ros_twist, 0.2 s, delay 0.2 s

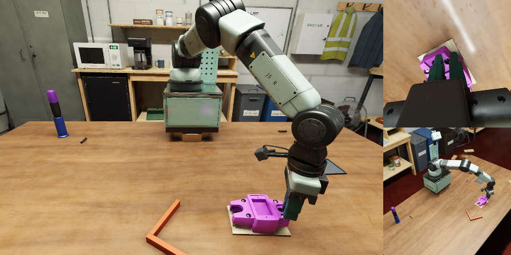R 560 206 829, -1 1 -100, 92 -39 -1, 12. Camera 877 -56 1187, -91 6 -41, 5 100 3

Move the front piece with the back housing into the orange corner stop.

twist: {linear: {x: 0.001, y: -0.004, z: -0.018}, angular: {x: 0.00, y: 0.00, z: 0.00}}
gripper: {position: 0.012}
